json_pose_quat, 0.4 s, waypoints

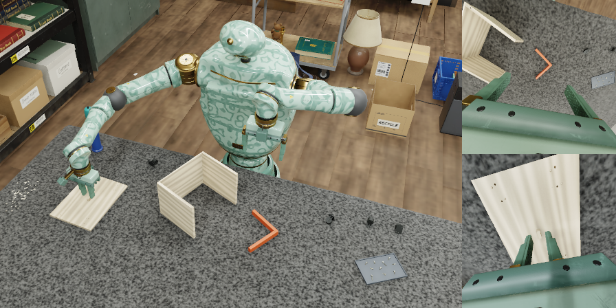R 600 -452 804, -1 -1 -100, -7 -100 1, 26. L 477 181 1106, 0 0 -100, 0 100 0, 110. Base. Camera 1575 439 2087, -71 -24 -66, -33 94 2
{"right": {"position": [0.600, -0.452, 0.804], "rotation": [0.003, 0.999, -0.033, -0.004], "gripper": 0.026}, "left": {"position": [0.477, 0.181, 1.106], "rotation": [0.002, 0.002, -1.000, 0.002], "gripper": 0.110}, "base": [0.000, 0.000, 0.000]}

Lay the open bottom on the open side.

{"right": {"position": [0.599, -0.452, 0.784], "rotation": [0.000, 1.000, -0.031, 0.000]}}
